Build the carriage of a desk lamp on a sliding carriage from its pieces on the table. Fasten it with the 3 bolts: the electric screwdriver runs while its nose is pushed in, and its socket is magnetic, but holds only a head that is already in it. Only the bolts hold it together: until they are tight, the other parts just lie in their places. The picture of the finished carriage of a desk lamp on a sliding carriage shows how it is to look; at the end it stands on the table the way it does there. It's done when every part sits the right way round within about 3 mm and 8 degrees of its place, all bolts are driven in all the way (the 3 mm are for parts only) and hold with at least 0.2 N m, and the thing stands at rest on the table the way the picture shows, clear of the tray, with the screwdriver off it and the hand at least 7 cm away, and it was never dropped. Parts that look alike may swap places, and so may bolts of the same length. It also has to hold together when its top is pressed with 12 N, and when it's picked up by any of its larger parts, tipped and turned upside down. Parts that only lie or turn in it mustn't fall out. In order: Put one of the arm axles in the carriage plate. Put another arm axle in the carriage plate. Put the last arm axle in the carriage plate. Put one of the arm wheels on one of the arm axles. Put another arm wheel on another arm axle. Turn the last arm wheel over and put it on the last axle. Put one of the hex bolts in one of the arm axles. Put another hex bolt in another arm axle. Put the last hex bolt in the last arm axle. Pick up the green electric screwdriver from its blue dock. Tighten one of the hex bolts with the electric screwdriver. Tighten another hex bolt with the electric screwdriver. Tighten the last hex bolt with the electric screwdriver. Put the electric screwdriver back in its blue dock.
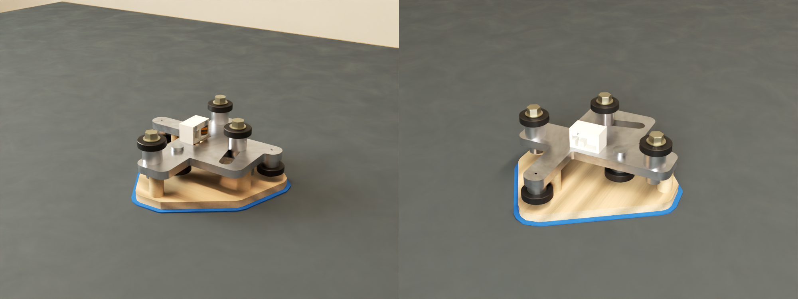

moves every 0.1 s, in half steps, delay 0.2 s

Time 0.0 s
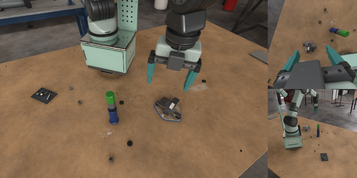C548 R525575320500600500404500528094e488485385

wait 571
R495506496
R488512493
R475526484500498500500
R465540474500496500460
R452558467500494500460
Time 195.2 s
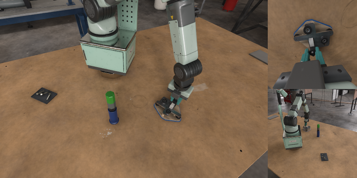C548 R557639355514597518421500561023e515514374

R512504514513498490500
R507502508508498493500
hold
hold
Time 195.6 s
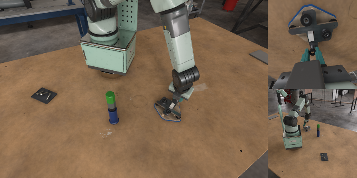C548 R560640358523593530420501559023e511517368

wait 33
R500502500
R499506502
R499510502
R500510500
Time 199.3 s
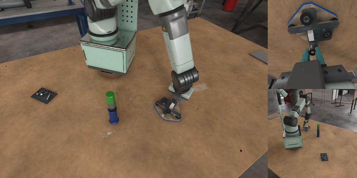C548 R560640359523593530420500559023e511518368

R502506501
R503504502
R502502504499500502500
R503500502495500504500
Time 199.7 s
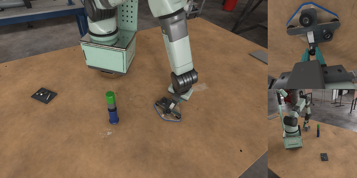C548 R560642359523592530420500559023e512519368

R503500502491500506500
R502500504486500512500
R500502503482500514500
R500504503479500514500
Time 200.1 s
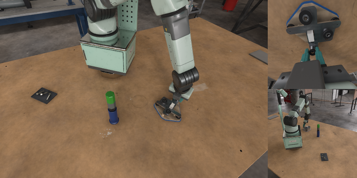C548 R561642359520595526420500560023e516517372

R500504503479500514500
R502504501478500516500
R502502501481500516500
R502502501483500512500
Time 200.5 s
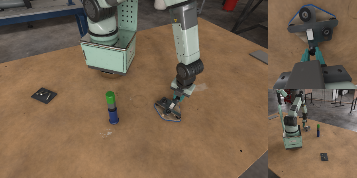C548 R561643360509599511420500560023e525515384

R500502497487500508500
R496502492
R495502494499500502500
R497502498
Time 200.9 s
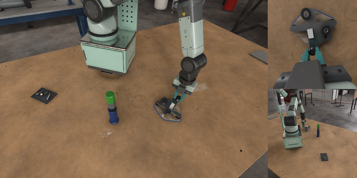C548 R561643360501600500420501559023e531516392

R500504500
hold
R500502500
hold
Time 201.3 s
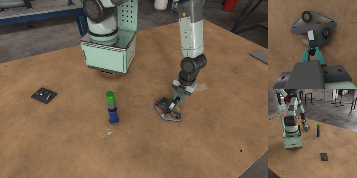C548 R561644359501600500420500559023e531516392

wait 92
R500502500500500500515
R500502500500500500510
hold
hold
hold
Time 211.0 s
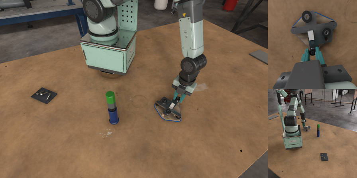C548 R561644359501600500420500559033e531516392

hold
R500498500
R498492499
R495484494
R486474482501502498500
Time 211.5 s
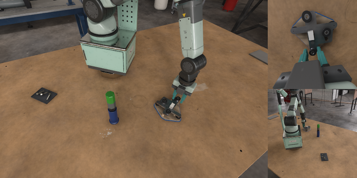C548 R560643359501600500420500559033e531516392

R475470466505502496500
R460470450509502494500
R446472435509504494478
R435480429509504492500
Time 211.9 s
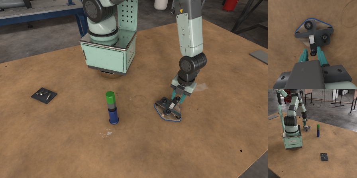C548 R555637352503600504420500560033e524512386

R426484425509504492500
R424488428510504493500
R420492430510504493500
R419496437510504493500
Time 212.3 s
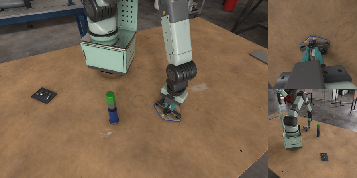C548 R540633336509599510422501563011e509510372

R413496440510506493500
R412494447509504492500
R405494454509504492500e433506465
R401494459508504493500
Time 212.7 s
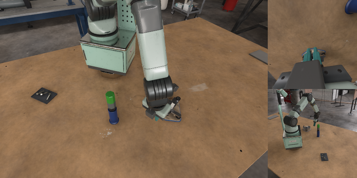C548 R521632324515597517424500566011e493512361

R399498465508504493500
R400500470509504492500
R396500475509504492500
R396500482508504493500
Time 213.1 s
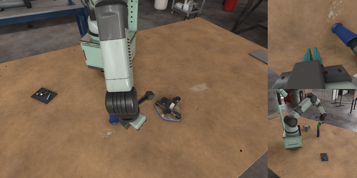C548 R496632315523595523427501568011e478514355

R392500487509504494500
R392498492509504494500
R390500498508504493500
R391502506509504492500
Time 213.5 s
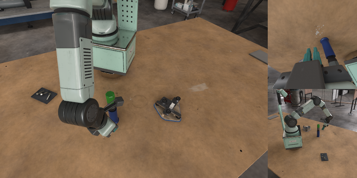C548 R476631313527592528429500570011e463517351

R395504514509504492500
R398502516508504493500
R400504520508502493500
R398506524508502493500
